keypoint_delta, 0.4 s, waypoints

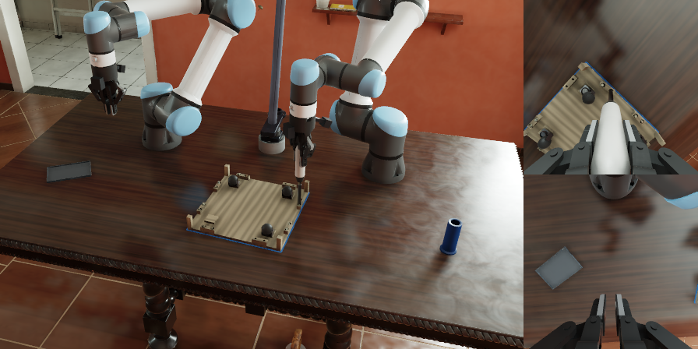R -479 800 1563, -1 100 0, 94 0 -34, 11. L 120 872 1383, 0 100 0, 43 0 -90, 29. Camera 1075, 0 56 83, 100 -1 0

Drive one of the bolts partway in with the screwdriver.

R500500500 L500496500485501527510501474
